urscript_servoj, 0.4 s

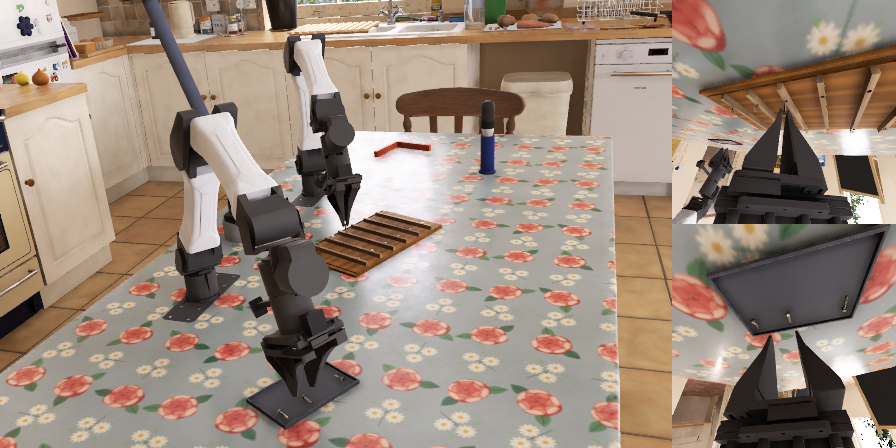R joints -40 27 89 43 86 -11, 394 -576 800, 31 -18 -93, 48 88 -1, 30. L joints 56 0 125 25 90 1, 251 21 804, 28 -41 -87, 81 58 -1, 6. Camera 767 -1321 1389, -34 86 -38, 94 34 -7
servoj([-0.6962, 0.4793, 1.5524, 0.7525, 1.5072, -0.1900]) # right
rq_move(154) # right
servoj([0.9697, -0.0025, 2.1828, 0.4414, 1.5753, 0.0231]) # left
rq_move(234) # left

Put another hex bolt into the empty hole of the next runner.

servoj([-0.6931, 0.4827, 1.5632, 0.7437, 1.4981, -0.2066]) # right
rq_move(179) # right
servoj([0.9701, 0.0008, 2.1857, 0.4363, 1.5774, 0.0236]) # left
rq_move(244) # left
